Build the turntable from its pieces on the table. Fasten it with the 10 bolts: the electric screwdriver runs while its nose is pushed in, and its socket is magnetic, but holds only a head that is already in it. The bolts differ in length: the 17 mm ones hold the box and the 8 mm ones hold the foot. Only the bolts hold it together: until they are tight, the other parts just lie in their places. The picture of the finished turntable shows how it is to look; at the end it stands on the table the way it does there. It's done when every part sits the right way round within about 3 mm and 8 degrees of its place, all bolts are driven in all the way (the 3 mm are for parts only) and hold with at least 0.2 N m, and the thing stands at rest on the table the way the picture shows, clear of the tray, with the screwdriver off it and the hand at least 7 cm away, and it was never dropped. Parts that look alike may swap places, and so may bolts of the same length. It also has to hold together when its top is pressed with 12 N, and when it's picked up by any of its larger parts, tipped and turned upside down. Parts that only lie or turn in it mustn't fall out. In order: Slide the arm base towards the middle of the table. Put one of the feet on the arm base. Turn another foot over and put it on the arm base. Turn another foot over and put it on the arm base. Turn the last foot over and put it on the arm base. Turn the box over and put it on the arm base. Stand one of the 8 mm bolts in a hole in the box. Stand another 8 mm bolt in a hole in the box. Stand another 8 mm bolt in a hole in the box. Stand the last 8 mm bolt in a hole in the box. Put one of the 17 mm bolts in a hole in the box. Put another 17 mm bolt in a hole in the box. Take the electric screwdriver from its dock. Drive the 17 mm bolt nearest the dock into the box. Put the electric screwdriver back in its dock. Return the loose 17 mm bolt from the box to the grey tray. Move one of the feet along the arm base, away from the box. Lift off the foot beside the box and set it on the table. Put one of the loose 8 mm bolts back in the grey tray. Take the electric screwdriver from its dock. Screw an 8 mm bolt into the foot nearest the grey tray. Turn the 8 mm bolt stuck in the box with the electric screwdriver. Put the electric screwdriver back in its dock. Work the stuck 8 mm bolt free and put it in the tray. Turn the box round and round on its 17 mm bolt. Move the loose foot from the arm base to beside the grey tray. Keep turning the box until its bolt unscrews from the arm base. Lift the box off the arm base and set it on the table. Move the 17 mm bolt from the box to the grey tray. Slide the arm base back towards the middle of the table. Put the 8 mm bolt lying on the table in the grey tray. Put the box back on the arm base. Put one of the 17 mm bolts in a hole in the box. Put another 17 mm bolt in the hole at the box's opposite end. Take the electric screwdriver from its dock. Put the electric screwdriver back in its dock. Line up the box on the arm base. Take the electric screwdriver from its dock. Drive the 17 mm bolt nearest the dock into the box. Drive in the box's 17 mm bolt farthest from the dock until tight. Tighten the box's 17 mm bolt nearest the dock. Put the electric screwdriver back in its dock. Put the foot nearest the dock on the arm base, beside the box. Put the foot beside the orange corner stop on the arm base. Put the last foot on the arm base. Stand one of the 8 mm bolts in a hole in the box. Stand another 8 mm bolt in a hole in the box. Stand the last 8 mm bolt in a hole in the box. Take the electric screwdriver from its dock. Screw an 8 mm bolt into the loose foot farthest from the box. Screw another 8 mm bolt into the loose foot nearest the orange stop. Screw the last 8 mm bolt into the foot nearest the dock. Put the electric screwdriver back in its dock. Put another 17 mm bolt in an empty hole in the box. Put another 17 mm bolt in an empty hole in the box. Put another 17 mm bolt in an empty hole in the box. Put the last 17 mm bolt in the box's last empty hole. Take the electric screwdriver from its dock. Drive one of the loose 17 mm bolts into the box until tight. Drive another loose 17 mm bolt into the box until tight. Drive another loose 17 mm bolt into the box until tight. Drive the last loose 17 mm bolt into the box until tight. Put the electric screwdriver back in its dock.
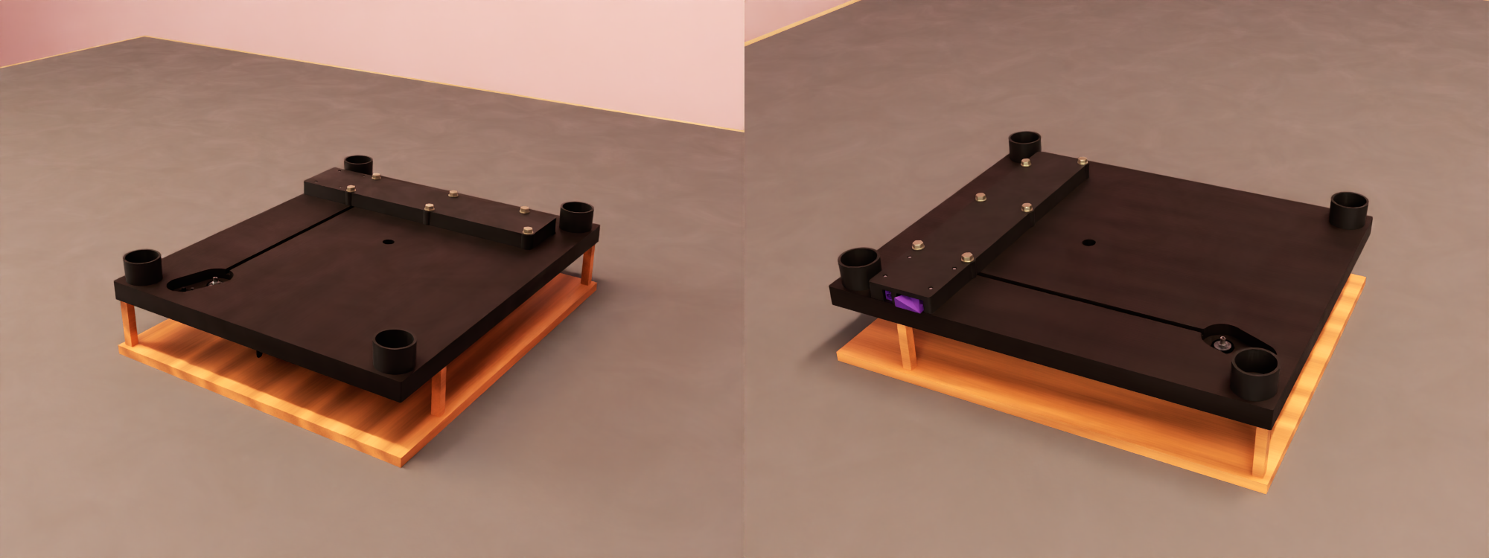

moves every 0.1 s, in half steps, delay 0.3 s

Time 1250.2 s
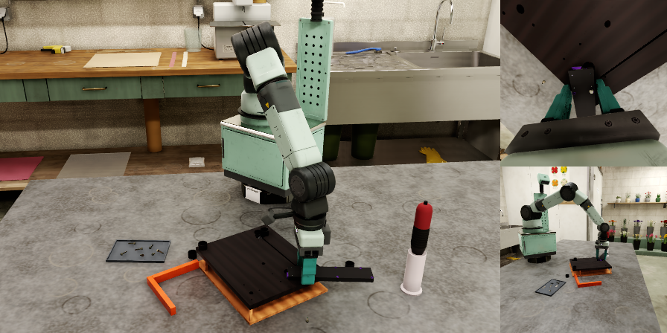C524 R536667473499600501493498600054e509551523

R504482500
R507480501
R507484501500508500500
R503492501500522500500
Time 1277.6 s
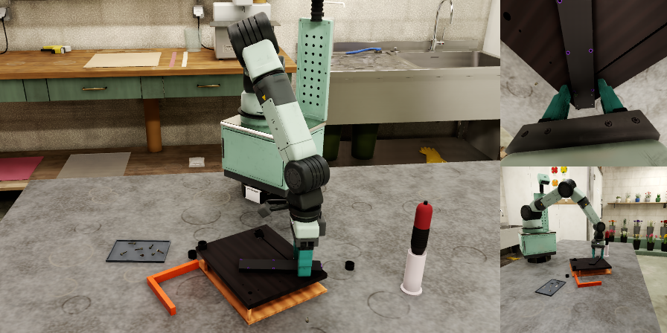C524 R535665479500600501493499600054e507545525

R500498500500536500500
R500500500500560500500
R500500500500580500500
R500500500500594500500
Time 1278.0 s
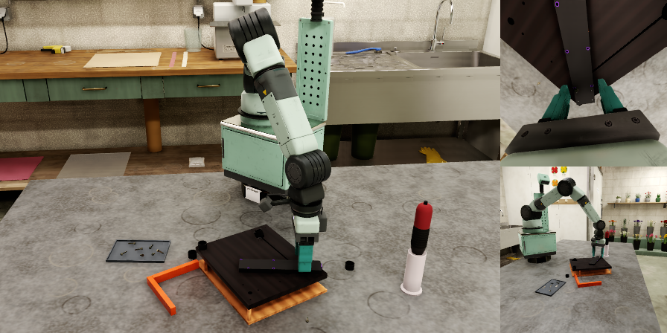C524 R535663479500600501505499600054e508544526

R500500500500600500500
R500500500500604500500
R500500500500608500500
R500500500500610500500
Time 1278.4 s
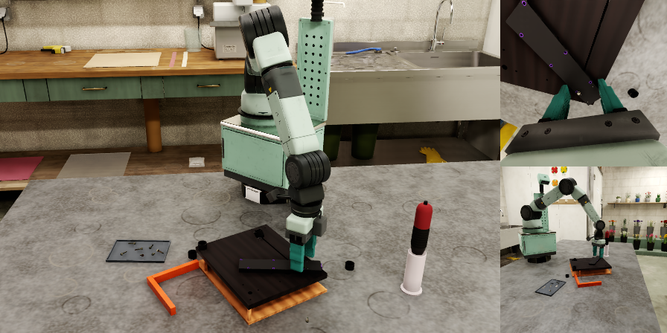C524 R535663479500600501563499577054e515542527

R500500500500608500500
R500500500500608500500
R500500500500608500500
R500500500500608500500
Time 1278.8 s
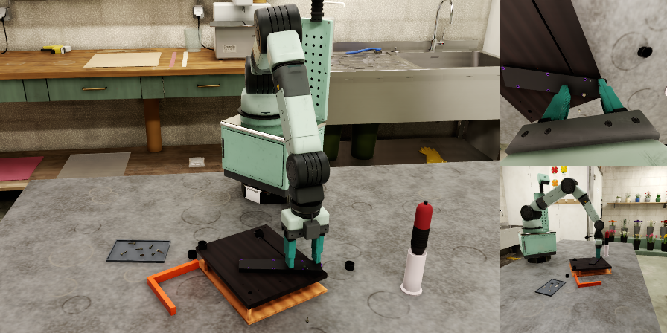C524 R535663479500600501599500511054e523540528

R500500500500606500500
R500500500500608500500
R498500501500606500500
R500500500500598500500
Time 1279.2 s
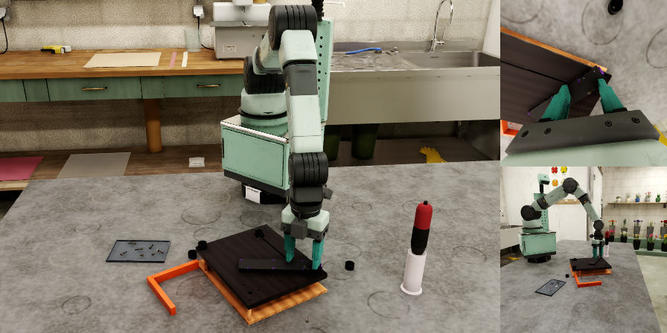C524 R536663479500600501579500438054e531540529

R500500500500586500500
R500500500500568500500
R500500500500548500500
R500500500500526500500
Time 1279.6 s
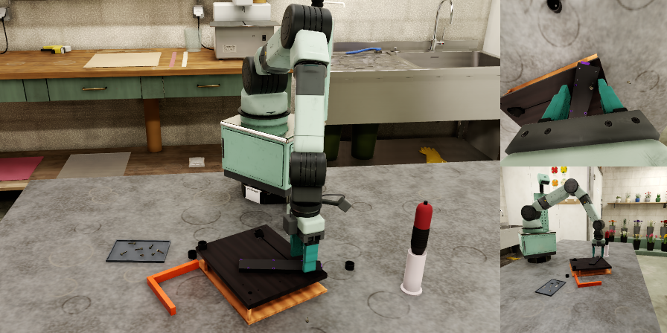C524 R536663479500600501520501402054e538541530

hold
hold
hold
hold
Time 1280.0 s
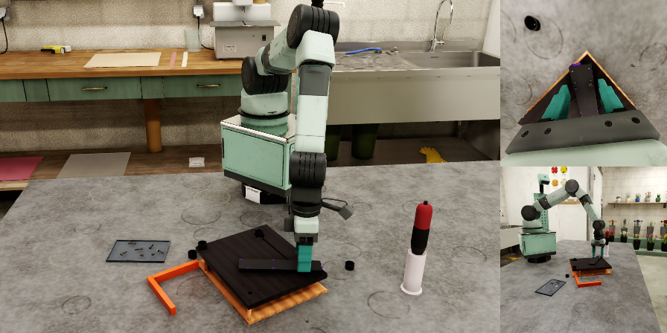C524 R535663479500600501497501400054e540541531

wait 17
R500500500500500500503
R500506500500504500500
R499514498500508500500
R501516497500508500496
R501514497
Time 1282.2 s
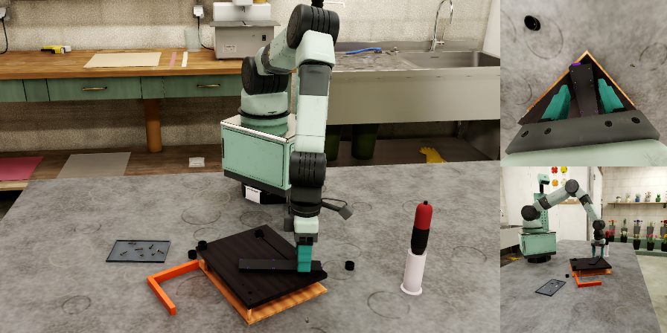C524 R535663479500600501497501400056e540542531

R501510497
R500506500
hold
hold
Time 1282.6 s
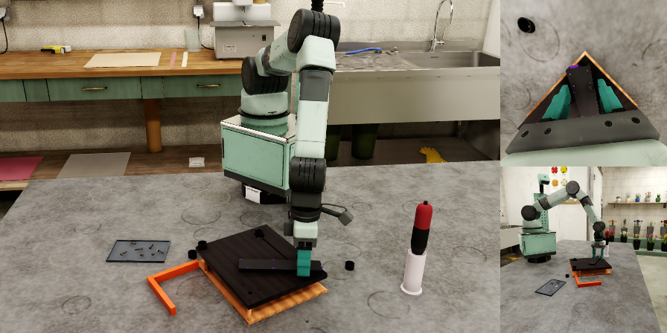C524 R535667479500600501493501400052e541544530

R500500500500500500460
R500502500500500500460
R499500498500500500490
R499500498500500500490
